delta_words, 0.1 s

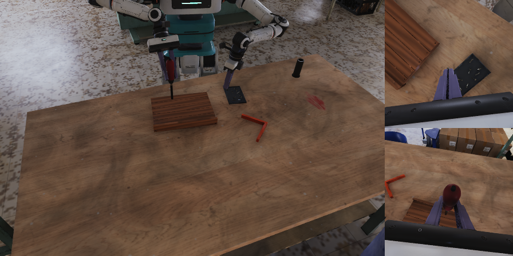R -88 665 984, 23 73 -64, -94 0 -33, 30. L 180 847 1171, -17 99 0, 47 8 88, 3. Base. Camera 1693, 0 70 71, 100 0 0

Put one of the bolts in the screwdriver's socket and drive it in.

R up 1 tipaway 0 close 29 L left 27 up 23 near 18 tipaway 1 ccw 4 tipleft 8 open 3 B500500500
